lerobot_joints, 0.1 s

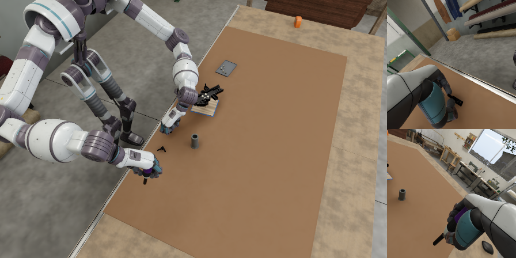R joints 68 73 -39 89 89 -65 -17, 719 -559 1093, 1 0 -100, 91 42 1, 25, tips 22 37 152, 33 82 154, 9 83 153. L joints 68 17 -71 84 82 -69 -60, 590 -148 780, 1 -1 -100, 40 91 0, 4, tips 25 -41 133, 27 -77 135, 9 -54 93. Torso joints 510. Base. Camera 1092 -922 2033, -25 54 -80, 91 42 0
{"right_j1.pos": 68.1, "right_j2.pos": 73.0, "right_j3.pos": -38.7, "right_j4.pos": 88.5, "right_j5.pos": 89.0, "right_j6.pos": -65.4, "right_j7.pos": -17.2, "right_grip.pos": 21, "right_thumb_x.pos": 21.8, "right_thumb_y.pos": 37.2, "right_thumb_z.pos": 152.0, "right_index_x.pos": 33.5, "right_index_y.pos": 82.3, "right_index_z.pos": 153.6, "right_middle_x.pos": 9.1, "right_middle_y.pos": 83.0, "right_middle_z.pos": 153.4, "left_j1.pos": 68.2, "left_j2.pos": 16.8, "left_j3.pos": -70.7, "left_j4.pos": 83.6, "left_j5.pos": 82.4, "left_j6.pos": -69.2, "left_j7.pos": -60.2, "left_grip.pos": 4, "left_thumb_x.pos": 24.6, "left_thumb_y.pos": -40.7, "left_thumb_z.pos": 133.1, "left_index_x.pos": 26.6, "left_index_y.pos": -76.7, "left_index_z.pos": 135.4, "left_middle_x.pos": 8.9, "left_middle_y.pos": -54.1, "left_middle_z.pos": 93.0, "t1.pos": 509.5, "forward.pos": 0.0, "left.pos": 0.0, "turn_left.pos": 0.0}

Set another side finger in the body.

{"right_j1.pos": 68.1, "right_j2.pos": 73.1, "right_j3.pos": -38.7, "right_j4.pos": 88.6, "right_j5.pos": 89.0, "right_j6.pos": -65.4, "right_j7.pos": -17.1, "right_grip.pos": 8, "right_thumb_x.pos": 23.1, "right_thumb_y.pos": 59.2, "right_thumb_z.pos": 145.0, "right_index_x.pos": 31.5, "right_index_y.pos": 72.3, "right_index_z.pos": 150.8, "right_middle_x.pos": 8.4, "right_middle_y.pos": 70.4, "right_middle_z.pos": 148.4, "left_j1.pos": 68.2, "left_j2.pos": 16.9, "left_j3.pos": -70.7, "left_j4.pos": 83.7, "left_j5.pos": 82.4, "left_j6.pos": -69.2, "left_j7.pos": -60.2, "left_grip.pos": 0, "left_thumb_x.pos": 24.6, "left_thumb_y.pos": -46.8, "left_thumb_z.pos": 131.1, "left_index_x.pos": 27.1, "left_index_y.pos": -71.6, "left_index_z.pos": 133.3, "left_middle_x.pos": 8.9, "left_middle_y.pos": -53.1, "left_middle_z.pos": 89.0, "t1.pos": 509.6, "forward.pos": 0.0, "left.pos": 0.1, "turn_left.pos": 0.0}
